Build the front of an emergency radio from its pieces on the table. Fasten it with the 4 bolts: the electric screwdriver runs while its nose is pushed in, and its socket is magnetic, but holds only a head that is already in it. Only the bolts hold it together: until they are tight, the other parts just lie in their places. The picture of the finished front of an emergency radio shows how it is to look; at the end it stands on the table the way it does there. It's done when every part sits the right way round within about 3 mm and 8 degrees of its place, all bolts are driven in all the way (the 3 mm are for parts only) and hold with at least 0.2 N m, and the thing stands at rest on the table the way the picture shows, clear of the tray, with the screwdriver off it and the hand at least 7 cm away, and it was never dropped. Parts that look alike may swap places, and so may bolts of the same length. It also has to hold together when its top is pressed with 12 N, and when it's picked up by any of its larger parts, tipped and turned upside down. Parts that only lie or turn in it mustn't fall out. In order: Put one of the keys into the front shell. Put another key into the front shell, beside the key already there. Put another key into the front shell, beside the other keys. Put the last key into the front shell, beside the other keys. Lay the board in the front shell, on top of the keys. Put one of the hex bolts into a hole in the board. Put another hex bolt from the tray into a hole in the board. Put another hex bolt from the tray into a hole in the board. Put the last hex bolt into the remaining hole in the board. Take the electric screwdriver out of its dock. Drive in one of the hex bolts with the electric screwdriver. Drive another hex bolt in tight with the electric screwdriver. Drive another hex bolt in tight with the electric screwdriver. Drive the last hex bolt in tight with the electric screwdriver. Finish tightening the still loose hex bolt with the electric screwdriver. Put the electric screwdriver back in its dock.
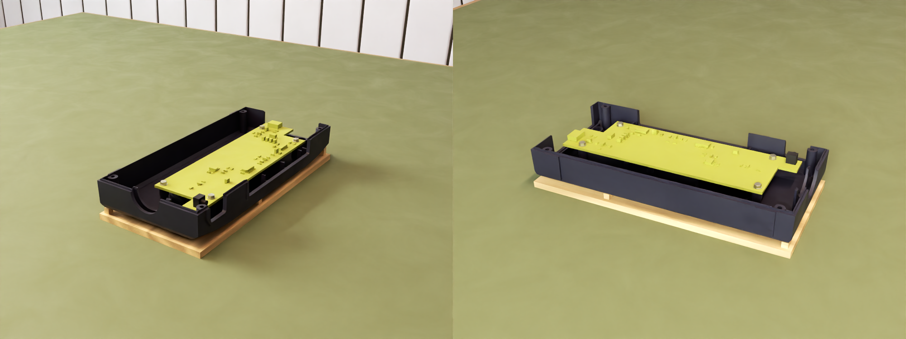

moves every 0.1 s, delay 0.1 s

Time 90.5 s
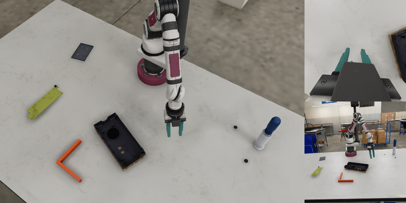C556 R526755381507599485402504481036

R556502513498468496500
R557503514498468496500
R556502514497468496500
R556502514497468496500
R556502514497468496500
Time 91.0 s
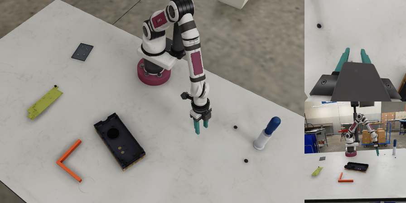C556 R554756388518598488425506434036

R556502514496468496500
R556501513496469495500
R552500511496471495500
R543500509496476496500
R532502508497482497500
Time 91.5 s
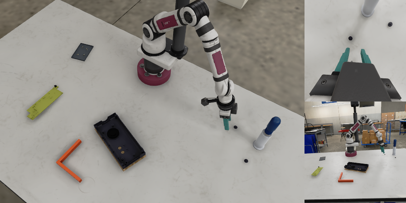C556 R583756396529596495473503404036

R517506504499490497500
R507509502500495498500
R502506500
hold
hold
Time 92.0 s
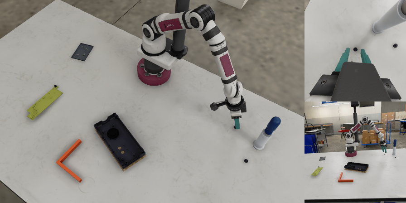C556 R592759398532595498491501400036

hold
hold
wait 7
R500500500499500500474
R502504500
R504508500500500500500
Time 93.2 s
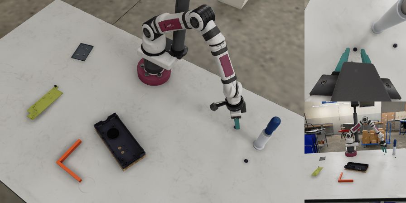C556 R592759398532595497491500400036

R504510500
R503511500
R502508500
R501503499
R500501500
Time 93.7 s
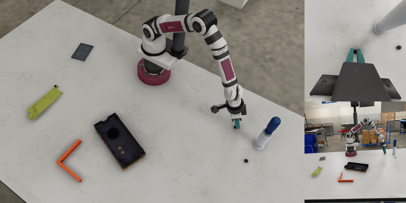C556 R594764398532595498491500400010

hold
hold
R500501500
R500504500
R499508500
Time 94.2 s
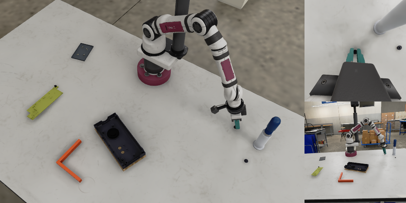C556 R594765398532595497491500400010

R499506500
hold
hold
hold
hold
R500502500500500500490
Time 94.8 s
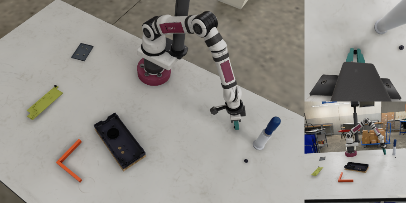C556 R593766398532595498491500400010

hold
hold
R500502500
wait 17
R500498500
R499492500
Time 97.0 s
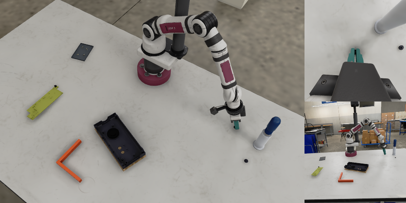C556 R594766398533595497491500400004

R494486499
R488484497500499500500
R477488495
R464493493500498501500
R456496491500497501500
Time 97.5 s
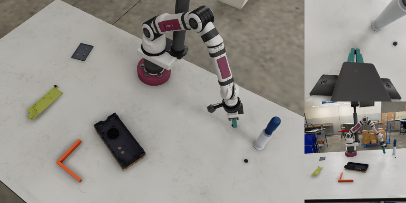C556 R588760397533594498492500400004

R451497489500497501500
R449497489500497501500
R446497490501497501500
R446497490500496502500
R446497490500496502500
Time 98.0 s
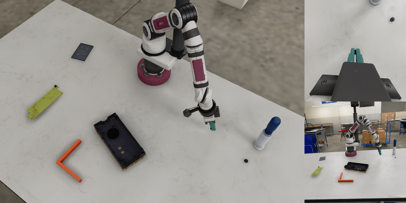C556 R562758391534594499497500400004

R447497490500496501500
R447497491500496501500
R448496491500496502500
R448495490500496502500
R448496489500496502500
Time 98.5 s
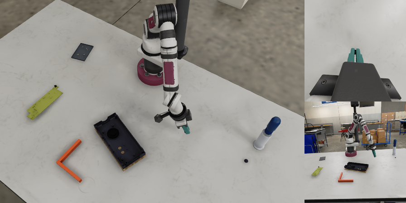C556 R534755386534594502505500400004

R448497489500496501500
R447499489500496501500
R446501489500496502500
R447501489500495502500
R447501488500495501500
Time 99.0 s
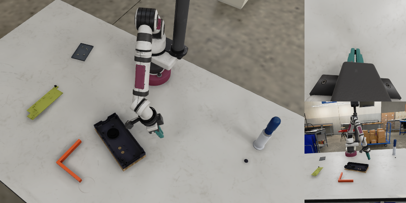C556 R506754381533594504512500401004

R447500488500495501500
R446499489500495501500
R449500489500495501500
R452502490500496501500
R462506492500496501500
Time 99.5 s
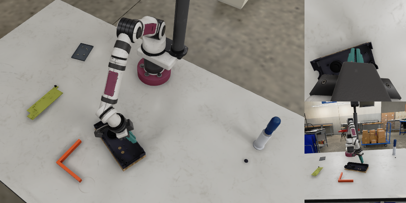C556 R479754375533594508522500402004

R474510494
R485513496
R493514498
R498510500
hold
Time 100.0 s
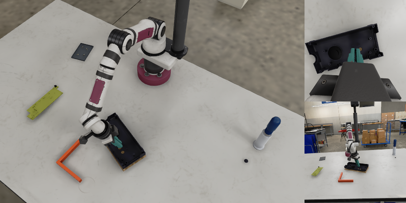C556 R466759372533594509525501403004

hold
R500500500500499500500
R500500500
hold
hold
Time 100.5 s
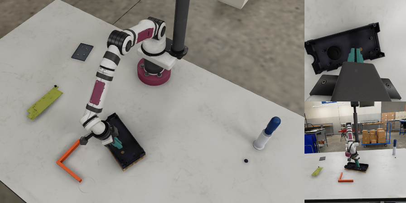C556 R466760372532594509526500403004

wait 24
R500503500
R501509500
R501515501
R500512501
hold
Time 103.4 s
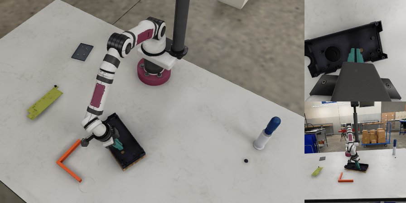C556 R467764372532594509526501403004

hold
hold
hold
hold
R500500500
R500499500500500500514
R500499500500500500509
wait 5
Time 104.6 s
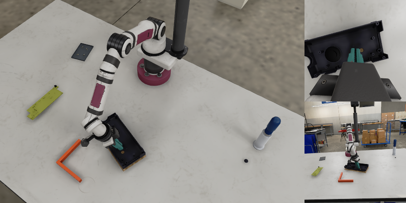C556 R467764372532594509526500403005

hold
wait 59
R500498500
R500493500
R501486500500501500523
R505480500
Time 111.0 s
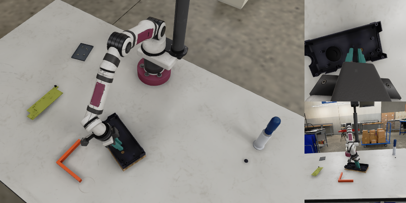C556 R467762372532594509526500403013

R512480498500502501500
R524486496501505502500
R537493495501508502500
R547496494501509501500
R551497494501510501500
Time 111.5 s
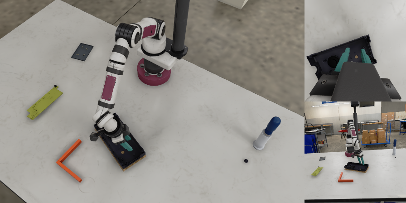C556 R479755370530595507517502401036

R553498495501511502500
R553499495501512502500
R554499495501512502500
R554499494500512501500
R554500494500511501500
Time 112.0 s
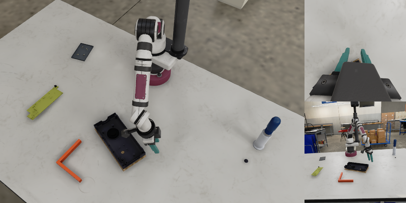C556 R508754367526597503496504400036

R554501494500512501500
R554502494500512501500
R554502493500512501500
R553503493500512501500
R552503493500513500500
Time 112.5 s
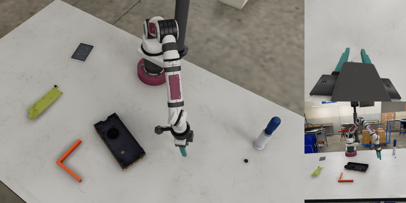C556 R536755364522598498474504404036

R552502494500513500500
R553501494499513501500
R554501494499513501500
R554502494499513500500
R554502494499513500500
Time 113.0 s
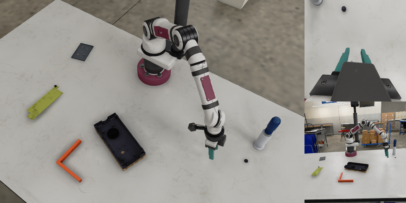C556 R564756360517598493451502413036

R554502494499513500500
R553502494499513499500
R548502494499512499500
R538502495499509500500
R526504496498507499500
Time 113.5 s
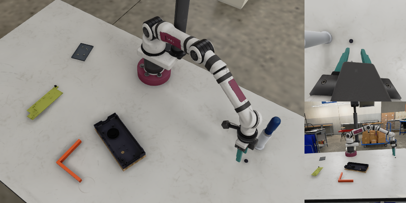C556 R590757357513598489433501426036

R514509497
R506510498
R502506499500500500500
hold
hold
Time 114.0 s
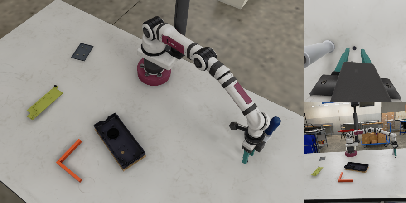C556 R596760357513598487429500429036

hold
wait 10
R501501500500500500475
R501505500
R502509500
R503511499
